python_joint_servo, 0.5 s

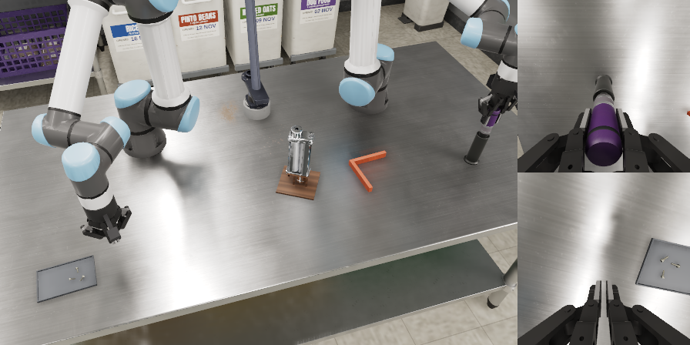R joints -31 6 125 130 89 -47, 505 -530 92, -1 1 -100, 28 -96 -1, 6. L joints -45 -6 121 115 90 -44, 445 614 183, 0 0 -100, 1 -100 0, 32. Camera 1279 -348 1043, -67 19 -72, 27 96 -1
right.servo_j([-0.544, 0.096, 2.175, 2.263, 1.562, -0.827])
right.gripper.move(0.006)
left.servo_j([-0.785, -0.111, 2.109, 2.003, 1.566, -0.776])
left.gripper.move(0.032)

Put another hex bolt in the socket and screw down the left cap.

right.servo_j([-0.681, 0.282, 2.068, 2.347, 1.572, -0.830])
right.gripper.move(0.008)
left.servo_j([-0.784, -0.110, 2.109, 2.002, 1.566, -0.776])
left.gripper.move(0.022)
